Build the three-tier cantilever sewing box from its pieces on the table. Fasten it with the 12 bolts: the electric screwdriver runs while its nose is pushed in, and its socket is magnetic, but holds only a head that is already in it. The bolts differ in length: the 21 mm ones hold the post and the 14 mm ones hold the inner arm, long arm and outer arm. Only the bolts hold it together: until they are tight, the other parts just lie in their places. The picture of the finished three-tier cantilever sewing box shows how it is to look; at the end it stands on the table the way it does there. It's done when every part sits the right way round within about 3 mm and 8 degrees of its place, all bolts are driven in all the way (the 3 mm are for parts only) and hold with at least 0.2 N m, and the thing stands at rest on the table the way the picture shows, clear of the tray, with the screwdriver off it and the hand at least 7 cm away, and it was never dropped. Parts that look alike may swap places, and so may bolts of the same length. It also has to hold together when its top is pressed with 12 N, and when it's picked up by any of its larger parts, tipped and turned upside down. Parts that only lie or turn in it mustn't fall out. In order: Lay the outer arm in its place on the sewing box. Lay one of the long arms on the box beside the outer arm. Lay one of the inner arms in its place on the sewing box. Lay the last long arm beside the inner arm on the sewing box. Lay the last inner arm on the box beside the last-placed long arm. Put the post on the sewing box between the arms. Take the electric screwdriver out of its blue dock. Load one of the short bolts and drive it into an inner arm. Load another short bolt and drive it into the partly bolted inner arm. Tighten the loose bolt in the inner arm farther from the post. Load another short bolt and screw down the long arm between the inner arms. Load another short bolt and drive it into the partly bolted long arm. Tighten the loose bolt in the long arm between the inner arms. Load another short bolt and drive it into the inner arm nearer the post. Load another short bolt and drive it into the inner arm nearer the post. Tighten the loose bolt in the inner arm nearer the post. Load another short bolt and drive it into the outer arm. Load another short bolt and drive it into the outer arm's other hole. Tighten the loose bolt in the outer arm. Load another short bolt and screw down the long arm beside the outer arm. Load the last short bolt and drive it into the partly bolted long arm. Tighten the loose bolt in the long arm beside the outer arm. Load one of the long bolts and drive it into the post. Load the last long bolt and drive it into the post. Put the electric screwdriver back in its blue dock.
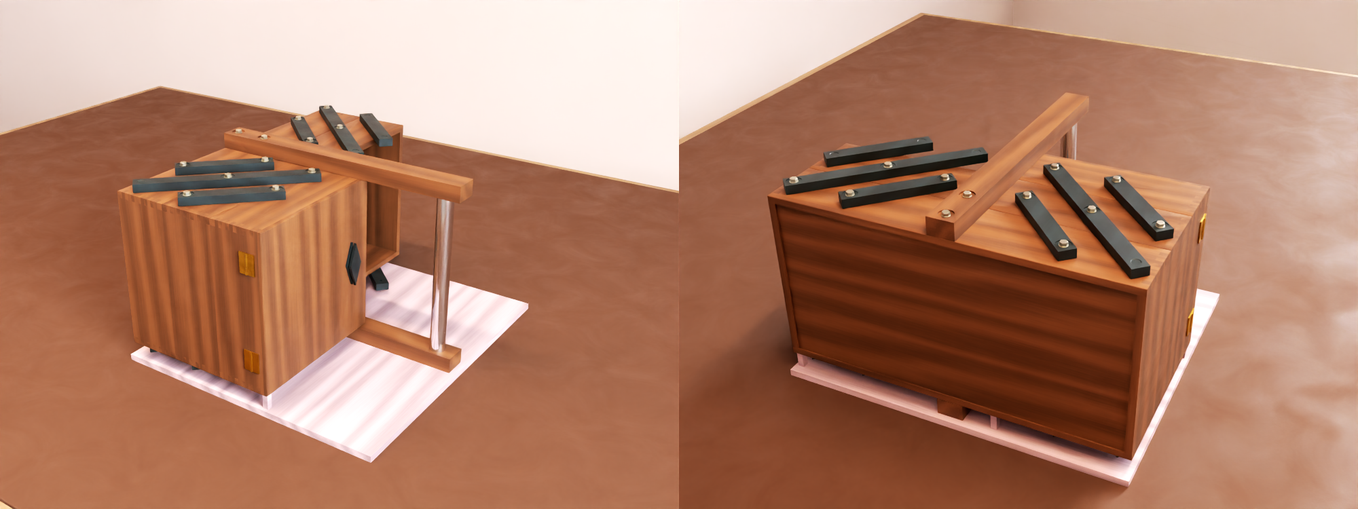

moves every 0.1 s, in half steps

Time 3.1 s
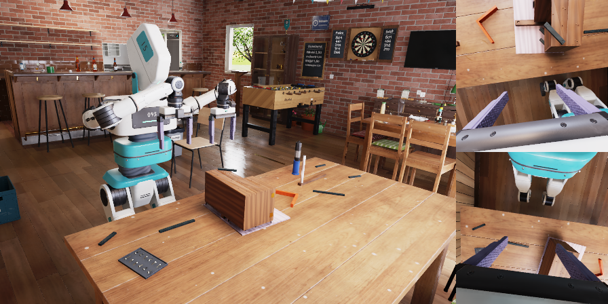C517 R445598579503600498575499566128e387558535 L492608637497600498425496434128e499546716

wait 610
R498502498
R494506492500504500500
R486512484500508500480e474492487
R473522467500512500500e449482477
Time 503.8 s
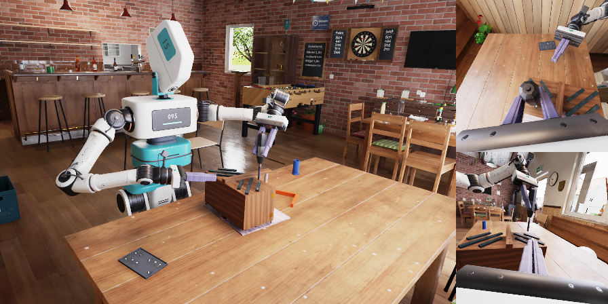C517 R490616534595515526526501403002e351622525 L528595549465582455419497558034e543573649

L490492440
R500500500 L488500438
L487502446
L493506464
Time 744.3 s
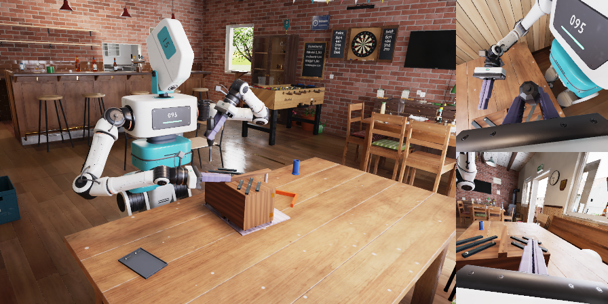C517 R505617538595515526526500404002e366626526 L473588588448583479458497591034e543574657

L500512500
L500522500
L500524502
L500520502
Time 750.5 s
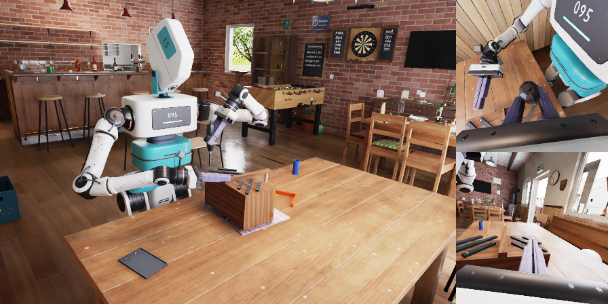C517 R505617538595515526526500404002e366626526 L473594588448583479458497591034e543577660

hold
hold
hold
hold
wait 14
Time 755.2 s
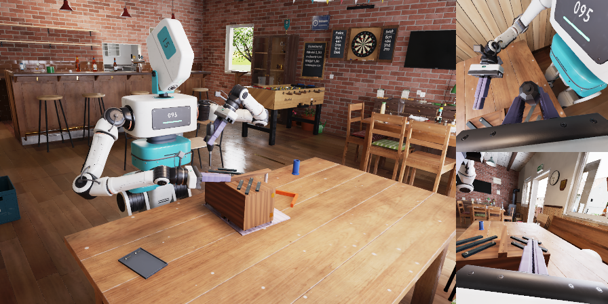C517 R505617538595515526526500404002e366626526 L473594588448583479458497591034e543577660

hold
hold
hold
hold
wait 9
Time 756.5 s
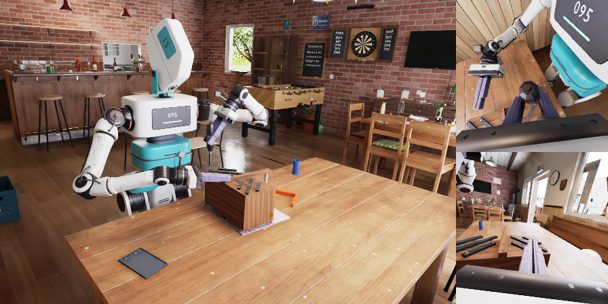C517 R505617538595515526526500404002e366626526 L473594588448583479458497591034e543577660

L500500500
L500504500
L500506500
L502506502
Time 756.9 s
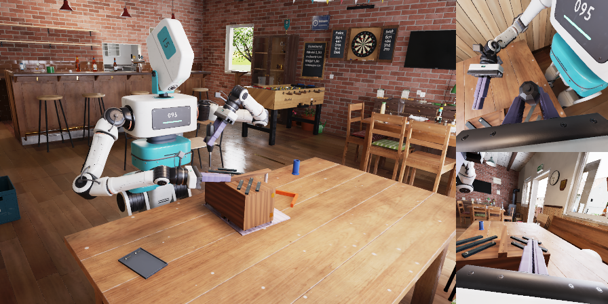C517 R505617538595515526526500404002e366626526 L473595588448582479459497591034e543578660

L502506502
L500504500
L500502500
L500502500
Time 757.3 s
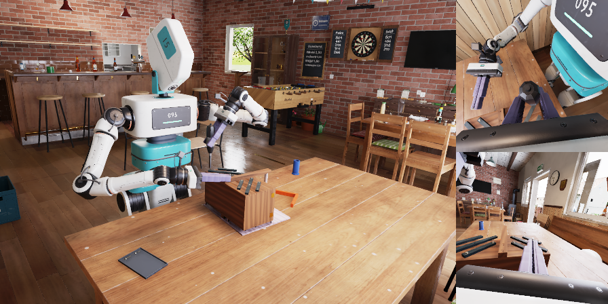C517 R505617538595515526526500404002e366626526 L473597588448583479459497591034e543578661

hold
hold
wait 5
L500500500
L500502500
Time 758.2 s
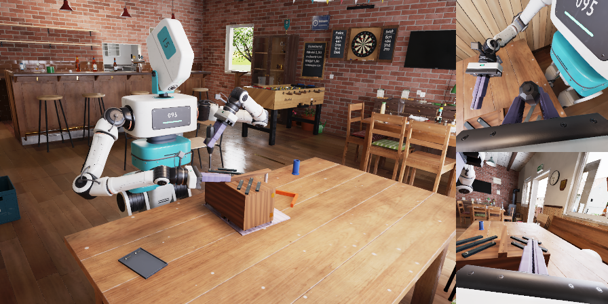C517 R505617538595515526526500404002e366626526 L473597588448583479458497591034e543579661

L500504500
L500506500
L500506500
L500506500
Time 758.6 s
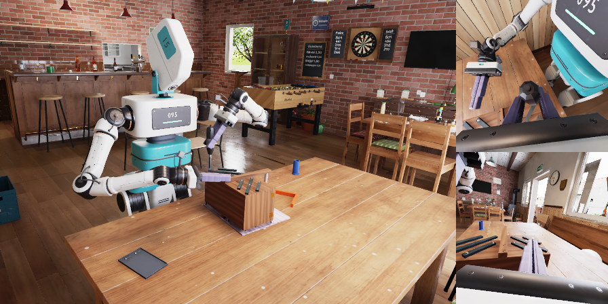C517 R505617538595515526526500404002e366626526 L473598588448583479458497591034e543579661

L500508500
L500508500
hold
hold
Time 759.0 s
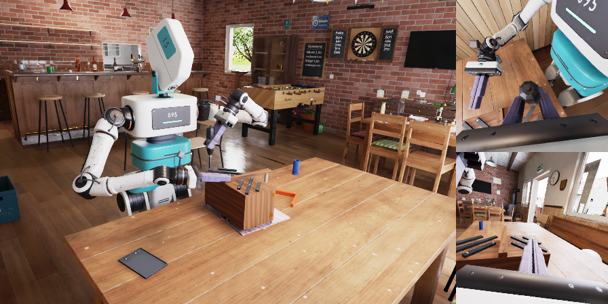C517 R505617538595515526526500404002e366626526 L473599588448582479458497591034e543579661

L500506500
hold
L498508500
hold
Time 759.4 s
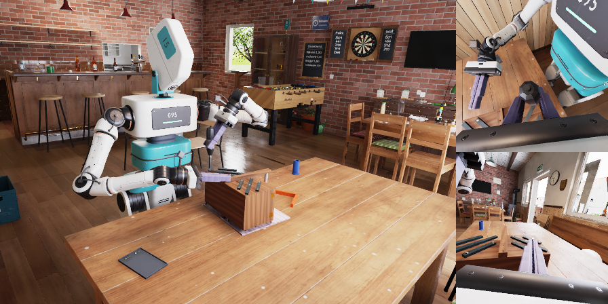C517 R505617538595515526526500404002e366626526 L473599588448583479458497591034e543579661

hold
L500506500
hold
hold
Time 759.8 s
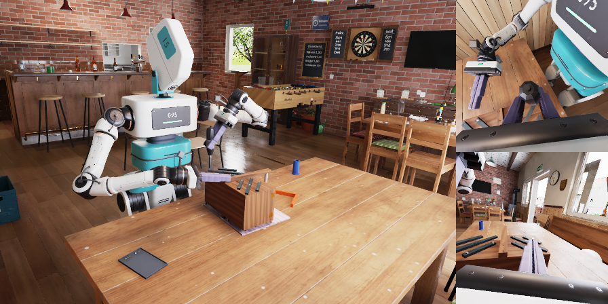C517 R505617538595515526526500404002e366626526 L473599588448583479458497591034e543580661

hold
hold
hold
hold
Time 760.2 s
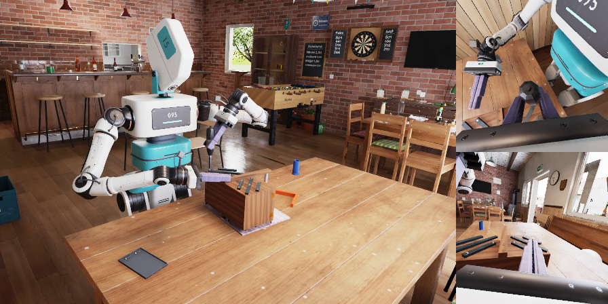C517 R505617538595515526526500404002e366626526 L473599588448583479458497591034e543580661

hold
hold
hold
hold
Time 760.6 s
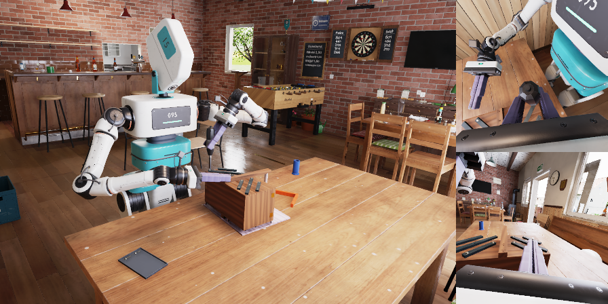C517 R505617538595515526526500404002e366626526 L473599588448583479458497591034e543580661

hold
hold
hold
hold
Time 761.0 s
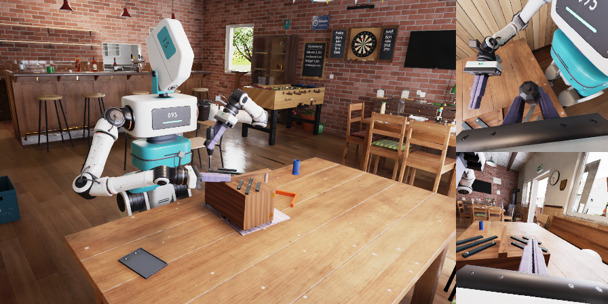C517 R505617538595515526526500404002e366626526 L473599588448583479458497591034e543580661

hold
hold
hold
hold
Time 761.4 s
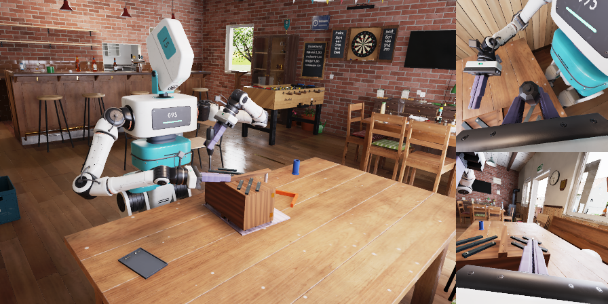C517 R505617538595515526526500404002e366626526 L473599588448583479458497591034e543580662

hold
hold
hold
hold
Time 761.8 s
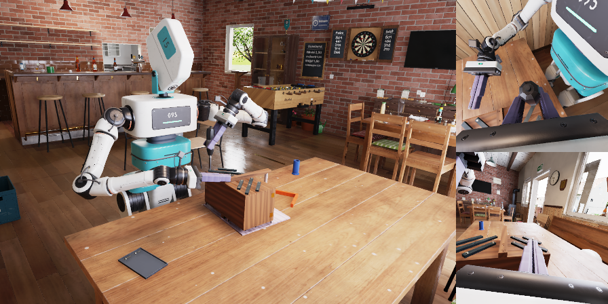C517 R505617538595515526526500404002e366626526 L473599588448583479458497591034e543580662

hold
hold
hold
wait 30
L500502500
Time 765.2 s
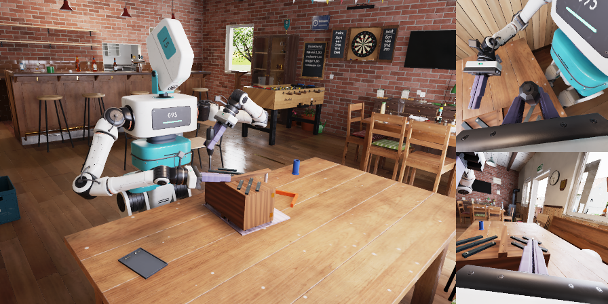C517 R505617538595515526526500404002e366626526 L473599588448583479458497591034e543580662

L500498500
L500492500
L500484502
L500466502
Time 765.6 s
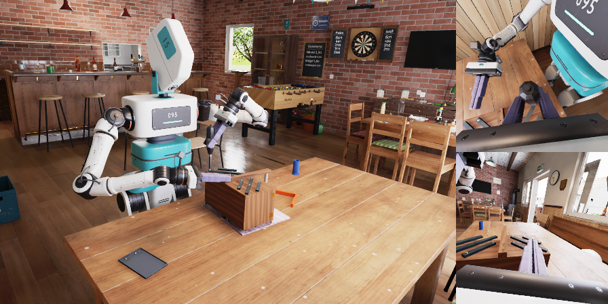C517 R505617538595515526526500404002e366626526 L473597589448583479459497591034e543579661

L500456502
L500448498
L500438496
L508442484500494500500
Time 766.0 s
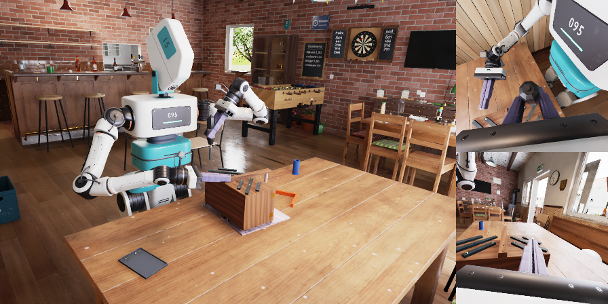C517 R505617538595515526526500404002e366626526 L474585588448583479458497591034e543574657

L517452466500490498500
L525468445500484498500
L534484425500478498500
L538494413498474500500
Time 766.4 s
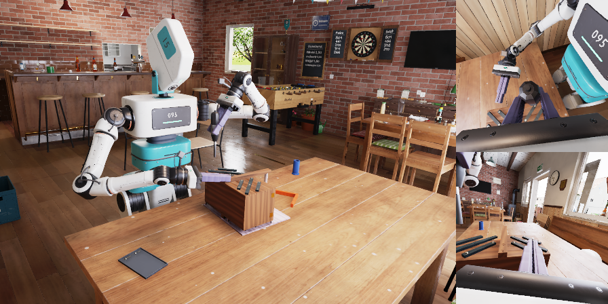C517 R505617538595515526526500404002e366626526 L480580574452583473446497584034e543568649

L540498409498472500500
L544498407498470500500
L545496405498470500500
L544498407498472500500
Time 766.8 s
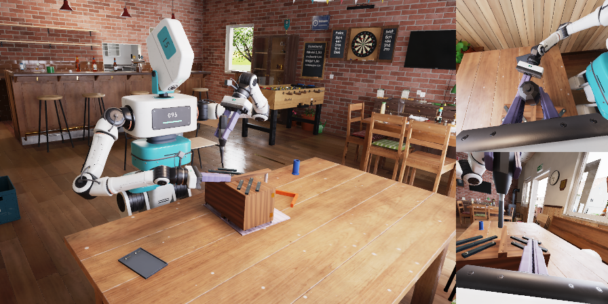C517 R505617538595515526526500404002e366626526 L489579553459583463430497571034e541566639

L544500411496472500500
L538502425496476500500
L527504445496482500500
L517504466498488500500
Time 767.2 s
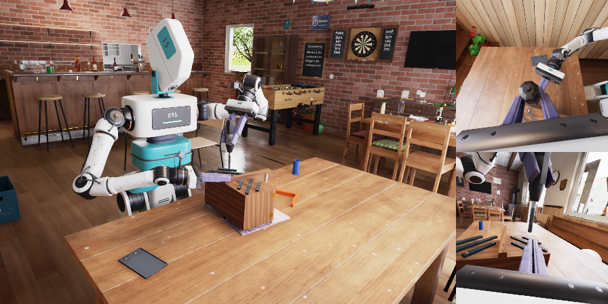C517 R505617538595515526526500404002e366626526 L496581538465583456419497559034e538564632

L508504484
L502502494
L500500498
hold
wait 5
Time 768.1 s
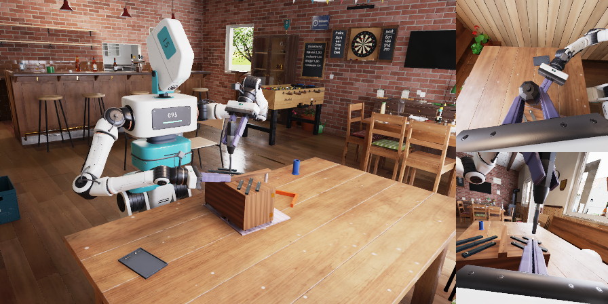C517 R505617538595515526526500404002e366626526 L497581536465583455419497558034e538565631

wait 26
L500500500
L500506500
L498510502
L498512502
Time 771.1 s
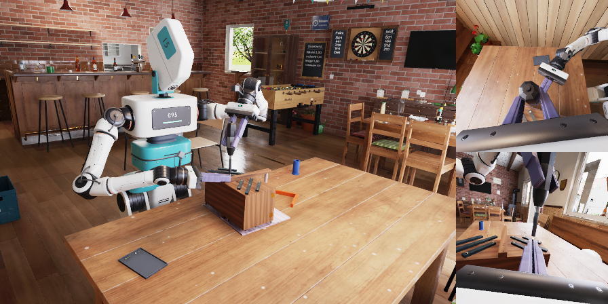C517 R505617538595515526526500404002e366626526 L496583536465582455419498558034e538565631

L500514500
L500512500
L500508500
L500508502
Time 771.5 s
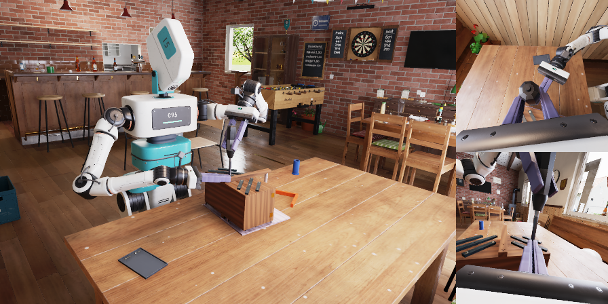C517 R505618538595516526526501404002e366626526 L496586536465582455419498558034e538567632

L500510502
L500510500
hold
hold
